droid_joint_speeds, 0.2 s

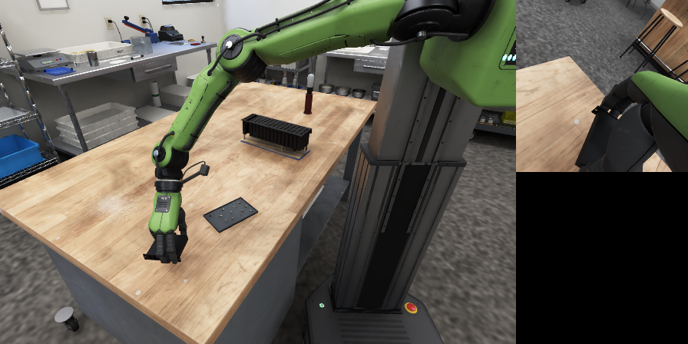R joints -53 66 53 35 72, 147 -640 72, 0 5 -100, 100 -10 -1, 66, tips 16 7 124, 23 88 125, 6 87 125, -10 43 56. Torso joints 807. Base. Camera 639 -423 606, -84 -3 -54, -3 100 0

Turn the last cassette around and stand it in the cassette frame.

[0.08, -0.10, 0.03, -0.13, -0.12, 0.46, 0.000, 0.000, 0.000, 0.000, 0.000, 0.000, 0.000, 0.000, 0.000, 0.000, 0.000, 0.000, 0.101, 0.000, 0.000, 0.00]
